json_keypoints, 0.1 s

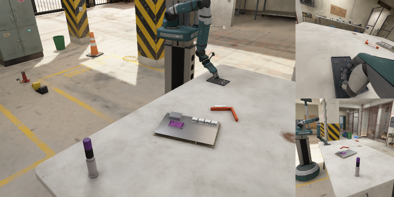R 170 459 13, -29 32 -90, 74 68 0, 0, tips 18 39 106, 19 52 108, 6 43 71. Base. Camera 1912 1018 815, -72 -50 -48, -55 83 -4
{"arm": {"points": [205.6, 421.1, 121.3, 163.0, 452.2, 13.1, 177.7, 465.7, 13.0], "thumb": [17.5, 38.7, 106.0], "index": [19.1, 51.6, 107.8], "middle": [6.1, 43.3, 71.3]}, "base": [0.0, 0.0, 0.000]}

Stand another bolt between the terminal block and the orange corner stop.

{"arm": {"points": [205.5, 422.2, 130.1, 162.7, 453.3, 21.9, 177.4, 466.9, 21.8], "thumb": [17.7, 40.8, 104.8], "index": [19.5, 49.4, 106.5], "middle": [6.0, 43.6, 69.2]}}
